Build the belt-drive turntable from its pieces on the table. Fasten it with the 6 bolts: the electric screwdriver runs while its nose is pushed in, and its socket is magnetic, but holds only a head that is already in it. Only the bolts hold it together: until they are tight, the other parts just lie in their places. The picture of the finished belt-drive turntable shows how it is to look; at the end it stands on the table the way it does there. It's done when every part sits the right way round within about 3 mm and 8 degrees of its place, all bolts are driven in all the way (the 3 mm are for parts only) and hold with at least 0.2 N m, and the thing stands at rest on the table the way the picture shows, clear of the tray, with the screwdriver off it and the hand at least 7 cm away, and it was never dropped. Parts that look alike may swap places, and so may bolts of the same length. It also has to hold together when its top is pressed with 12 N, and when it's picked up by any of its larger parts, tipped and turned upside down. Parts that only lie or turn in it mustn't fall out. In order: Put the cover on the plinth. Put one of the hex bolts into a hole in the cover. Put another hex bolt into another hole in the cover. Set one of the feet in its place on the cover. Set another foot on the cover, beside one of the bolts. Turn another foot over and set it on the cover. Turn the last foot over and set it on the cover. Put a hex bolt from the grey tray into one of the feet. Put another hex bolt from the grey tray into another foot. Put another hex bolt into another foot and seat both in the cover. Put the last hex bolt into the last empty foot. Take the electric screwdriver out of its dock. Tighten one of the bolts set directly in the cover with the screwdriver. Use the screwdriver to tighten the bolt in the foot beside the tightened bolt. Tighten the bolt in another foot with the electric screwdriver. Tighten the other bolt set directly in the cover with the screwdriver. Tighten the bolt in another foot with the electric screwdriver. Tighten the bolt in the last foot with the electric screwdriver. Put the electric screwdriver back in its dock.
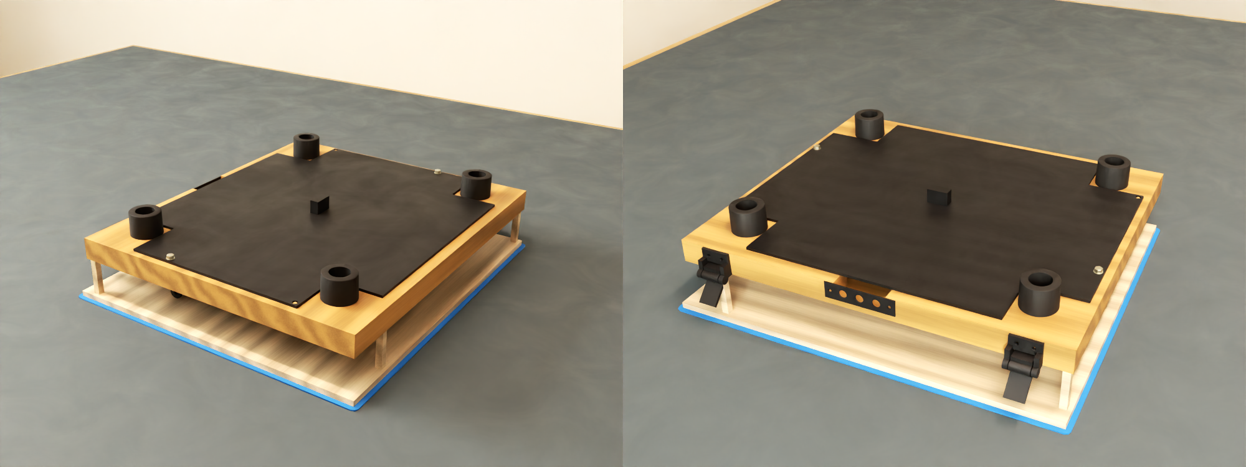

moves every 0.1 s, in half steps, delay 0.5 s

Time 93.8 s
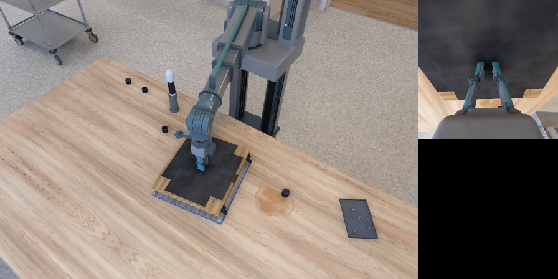C549 R488740431499600500543500590017e494682454

hold
hold
hold
hold
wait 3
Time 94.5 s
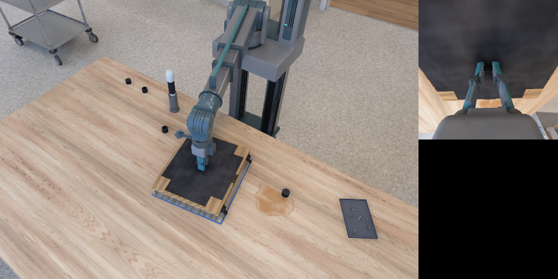C549 R488741431499600501543500590017e495682454

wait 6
R500502500499500498514
R500502500500500500507
hold
R500500500
hold
hold
hold
hold
hold
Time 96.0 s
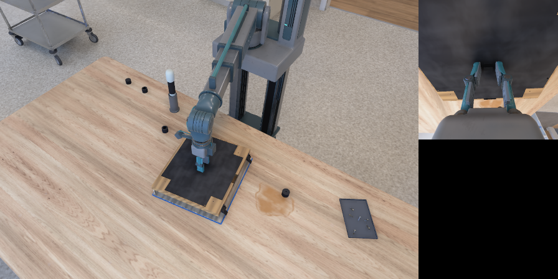C549 R488741431499600501543500590027e495682454

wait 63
R500498500499500498508
R500486500
R499472498
R499460498
R499456498
R500460500
R498468501
